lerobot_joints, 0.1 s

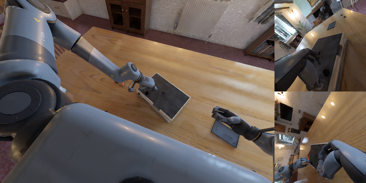R joints -32 39 24 119 116 -74 44, 363 -289 193, -8 100 5, 81 9 -58, 0, tips 17 39 108, 24 50 109, 6 44 72, -13 41 64. L joints 88 66 -129 123 -8 -10 86, 415 64 97, 2 -3 -100, -41 91 -4, 16, tips 17 -24 108, 26 -68 109, 6 -44 75, -13 -41 67. Torso joints 678. Base. Head 21 62. Camera 110 23 654, 44 17 -88, 36 -93 0
{"right_j1.pos": -31.6, "right_j2.pos": 38.9, "right_j3.pos": 23.6, "right_j4.pos": 119.0, "right_j5.pos": 115.7, "right_j6.pos": -73.8, "right_j7.pos": 44.1, "right_grip.pos": 0, "right_thumb_x.pos": 17.5, "right_thumb_y.pos": 39.4, "right_thumb_z.pos": 107.7, "right_index_x.pos": 24.2, "right_index_y.pos": 50.4, "right_index_z.pos": 108.9, "right_middle_x.pos": 5.6, "right_middle_y.pos": 43.7, "right_middle_z.pos": 72.2, "right_ring_x.pos": -13.2, "right_ring_y.pos": 40.8, "right_ring_z.pos": 64.2, "left_j1.pos": 87.9, "left_j2.pos": 66.2, "left_j3.pos": -129.4, "left_j4.pos": 123.1, "left_j5.pos": -8.2, "left_j6.pos": -9.6, "left_j7.pos": 86.0, "left_grip.pos": 16, "left_thumb_x.pos": 17.2, "left_thumb_y.pos": -23.8, "left_thumb_z.pos": 107.7, "left_index_x.pos": 25.9, "left_index_y.pos": -68.2, "left_index_z.pos": 109.1, "left_middle_x.pos": 5.6, "left_middle_y.pos": -44.2, "left_middle_z.pos": 74.8, "left_ring_x.pos": -13.2, "left_ring_y.pos": -40.7, "left_ring_z.pos": 66.5, "t1.pos": 678.4, "forward.pos": 0.0, "left.pos": 0.0, "turn_left.pos": 0.0, "pan.pos": 21.0, "tilt.pos": 62.2}

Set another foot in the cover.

{"right_j1.pos": -31.6, "right_j2.pos": 38.9, "right_j3.pos": 23.7, "right_j4.pos": 119.2, "right_j5.pos": 115.7, "right_j6.pos": -73.8, "right_j7.pos": 44.1, "right_grip.pos": 0, "right_thumb_x.pos": 17.8, "right_thumb_y.pos": 40.7, "right_thumb_z.pos": 107.4, "right_index_x.pos": 24.3, "right_index_y.pos": 49.3, "right_index_z.pos": 108.0, "right_middle_x.pos": 5.6, "right_middle_y.pos": 43.7, "right_middle_z.pos": 71.6, "right_ring_x.pos": -13.2, "right_ring_y.pos": 40.8, "right_ring_z.pos": 64.3, "left_j1.pos": 89.7, "left_j2.pos": 66.3, "left_j3.pos": -130.8, "left_j4.pos": 123.0, "left_j5.pos": -11.8, "left_j6.pos": -8.8, "left_j7.pos": 90.5, "left_grip.pos": 16, "left_thumb_x.pos": 17.2, "left_thumb_y.pos": -23.9, "left_thumb_z.pos": 107.7, "left_index_x.pos": 26.3, "left_index_y.pos": -68.2, "left_index_z.pos": 109.0, "left_middle_x.pos": 5.6, "left_middle_y.pos": -44.2, "left_middle_z.pos": 74.8, "left_ring_x.pos": -13.2, "left_ring_y.pos": -40.7, "left_ring_z.pos": 66.6, "t1.pos": 677.7, "forward.pos": 0.0, "left.pos": 0.0, "turn_left.pos": 0.0, "pan.pos": 21.0, "tilt.pos": 62.2}
